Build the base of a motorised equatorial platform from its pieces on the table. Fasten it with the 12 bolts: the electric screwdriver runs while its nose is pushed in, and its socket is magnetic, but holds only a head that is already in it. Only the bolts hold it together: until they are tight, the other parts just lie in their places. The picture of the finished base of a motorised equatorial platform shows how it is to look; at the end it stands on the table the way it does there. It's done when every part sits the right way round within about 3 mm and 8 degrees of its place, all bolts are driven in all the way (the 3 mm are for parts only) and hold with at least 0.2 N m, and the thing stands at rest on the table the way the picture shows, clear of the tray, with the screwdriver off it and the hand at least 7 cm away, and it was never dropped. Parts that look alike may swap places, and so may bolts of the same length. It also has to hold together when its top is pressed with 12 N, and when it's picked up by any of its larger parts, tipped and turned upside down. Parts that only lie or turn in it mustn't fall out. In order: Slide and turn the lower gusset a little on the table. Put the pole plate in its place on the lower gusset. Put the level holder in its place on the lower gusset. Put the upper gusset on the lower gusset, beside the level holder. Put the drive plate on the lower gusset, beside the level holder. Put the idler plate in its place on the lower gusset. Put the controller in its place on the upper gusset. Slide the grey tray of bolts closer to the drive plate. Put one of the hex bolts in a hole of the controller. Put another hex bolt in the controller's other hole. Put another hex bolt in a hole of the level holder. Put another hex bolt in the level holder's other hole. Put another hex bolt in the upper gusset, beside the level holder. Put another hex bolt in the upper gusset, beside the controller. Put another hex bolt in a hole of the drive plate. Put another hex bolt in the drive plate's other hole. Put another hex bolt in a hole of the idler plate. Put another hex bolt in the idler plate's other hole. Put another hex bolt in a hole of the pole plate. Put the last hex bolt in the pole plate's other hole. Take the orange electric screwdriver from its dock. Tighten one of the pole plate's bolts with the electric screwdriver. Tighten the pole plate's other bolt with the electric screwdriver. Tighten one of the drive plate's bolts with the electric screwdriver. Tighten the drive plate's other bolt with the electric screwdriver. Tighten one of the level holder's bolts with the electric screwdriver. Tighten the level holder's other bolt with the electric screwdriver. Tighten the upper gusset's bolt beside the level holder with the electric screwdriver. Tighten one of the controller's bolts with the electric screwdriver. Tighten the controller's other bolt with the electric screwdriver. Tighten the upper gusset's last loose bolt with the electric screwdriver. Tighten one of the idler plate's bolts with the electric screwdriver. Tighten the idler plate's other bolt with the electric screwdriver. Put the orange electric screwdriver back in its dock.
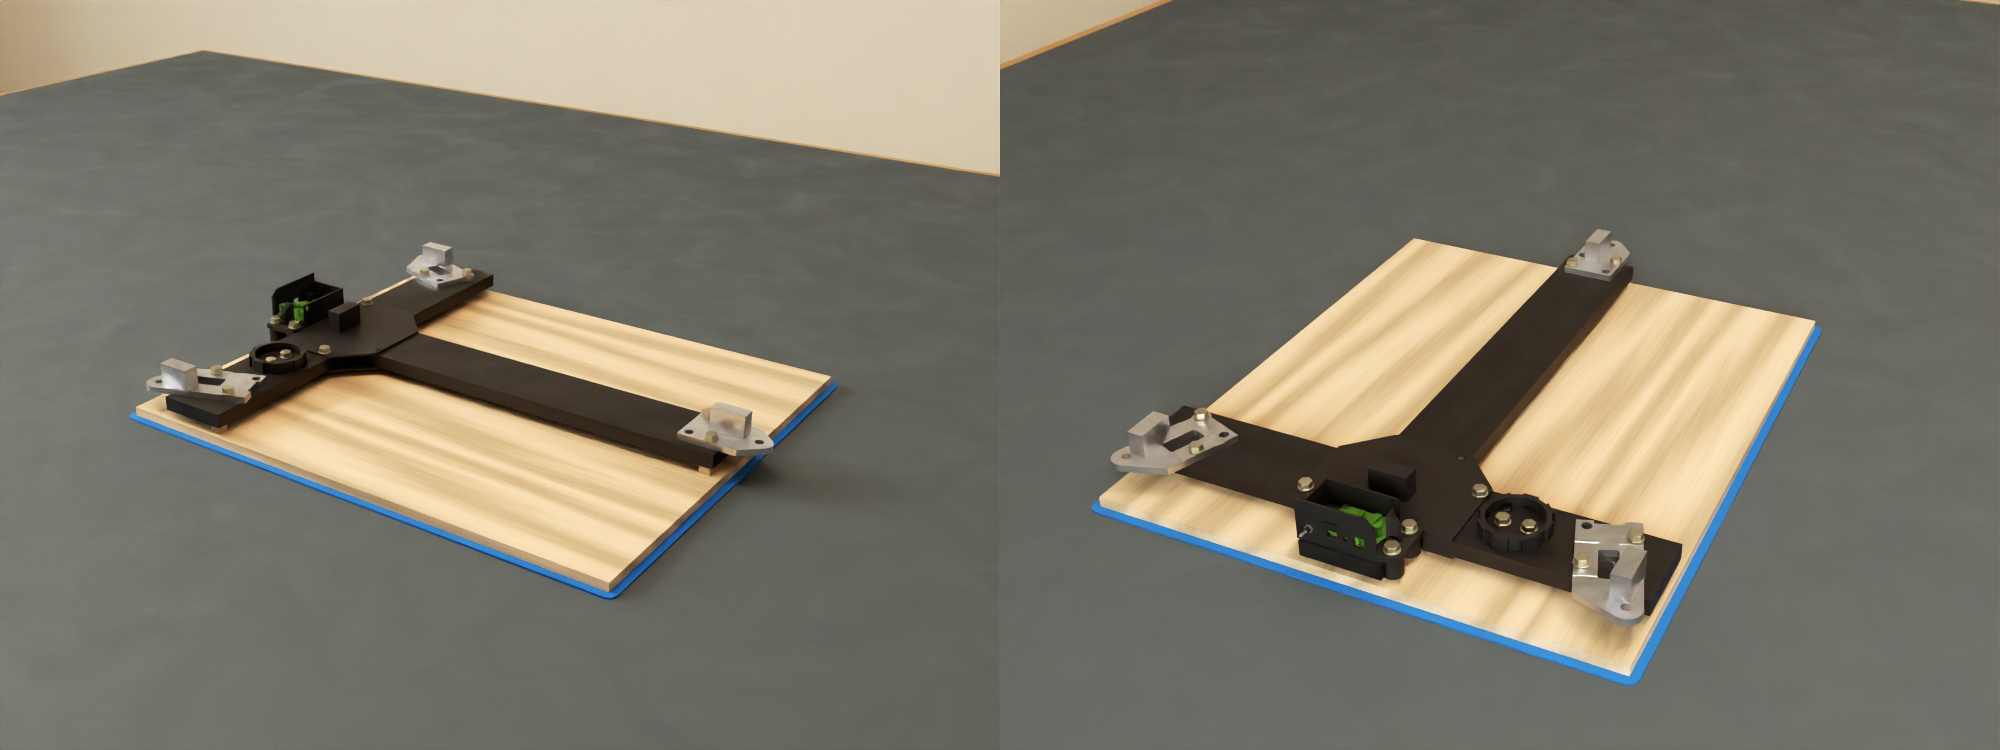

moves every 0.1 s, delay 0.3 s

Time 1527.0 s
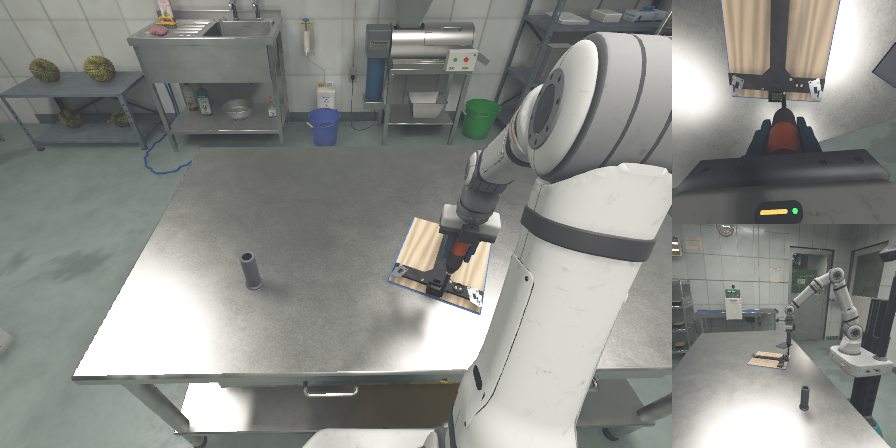C543 R570642373499600498596500473036e550525304 E500543

hold
hold
hold
hold
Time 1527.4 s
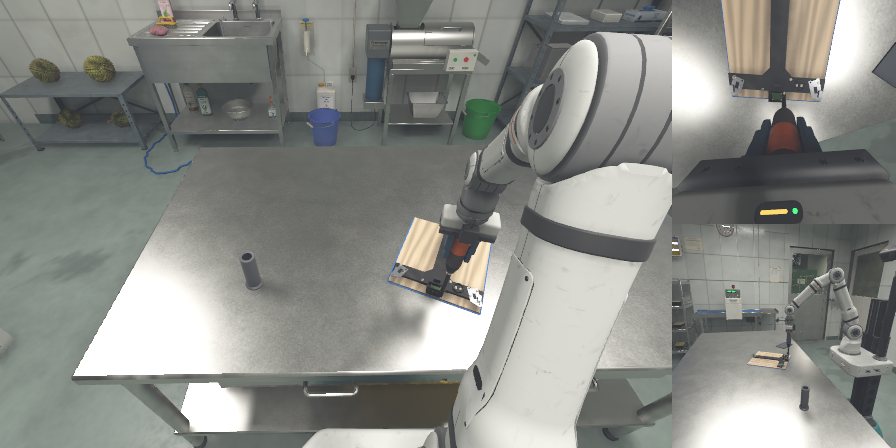C543 R570642373499600498596500473036e550525304 E500543

hold
hold
hold
hold
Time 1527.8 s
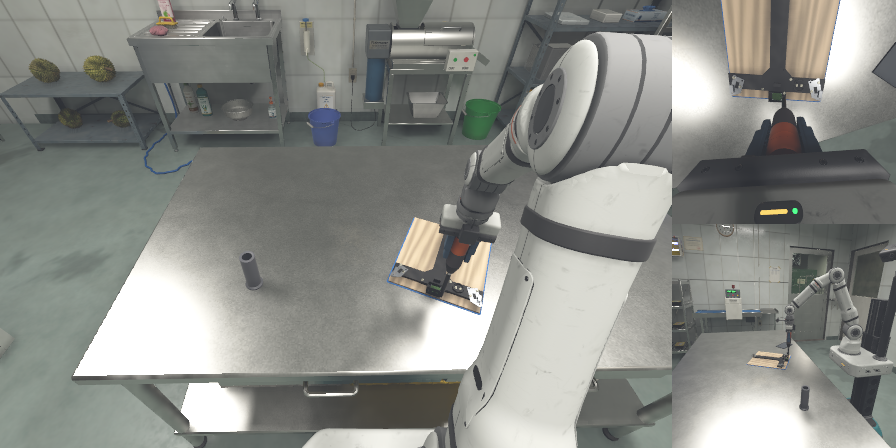C543 R570642373499600498596500473036e550525304 E500543

hold
hold
hold
hold
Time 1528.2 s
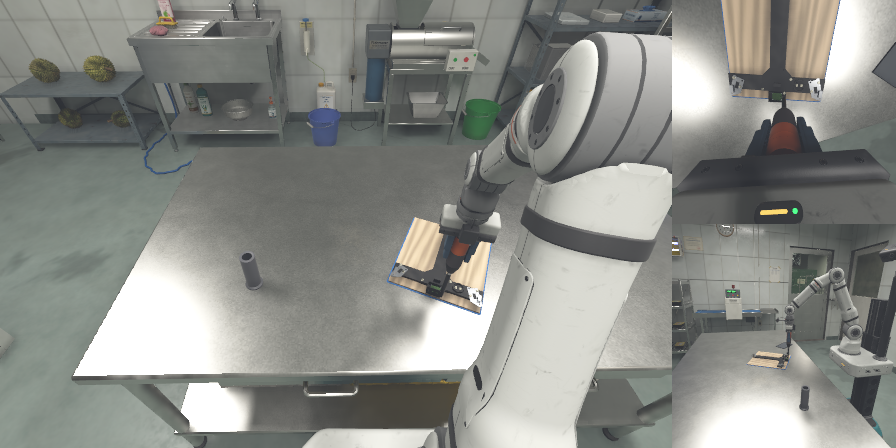C543 R570642373499600498596500473036e550525304 E500543

hold
hold
hold
hold
